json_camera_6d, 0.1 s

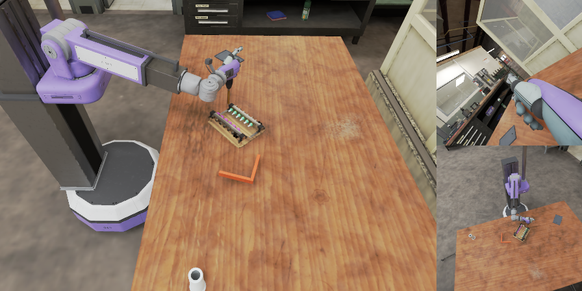R 35 -372 1175, -19 -71 68, 98 -17 10, 0, tips 56 99 78, 22 30 63, 5 28 65, -11 29 68, -28 37 72. Base. Camera 1655, 0 -66 -75
{"arm": {"position": [0.035, -0.372, 1.175], "rotation": [-0.046, -0.683, -0.729, 0.981, -0.170, 0.098], "gripper": 0.000, "thumb": [0.056, 0.099, 0.078], "index": [0.022, 0.030, 0.063], "middle": [0.005, 0.028, 0.065], "ring": [-0.011, 0.029, 0.068], "little": [-0.028, 0.037, 0.072]}, "base": [0.000, 0.000, 0.000]}

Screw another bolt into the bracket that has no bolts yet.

{"arm": {"position": [0.035, -0.370, 1.176], "rotation": [-0.047, -0.687, -0.725, 0.980, -0.170, 0.098], "gripper": 0.000, "thumb": [0.056, 0.099, 0.078], "index": [0.022, 0.032, 0.060], "middle": [0.005, 0.030, 0.057], "ring": [-0.012, 0.030, 0.062], "little": [-0.028, 0.036, 0.069]}, "base": [0.000, 0.000, 0.000]}
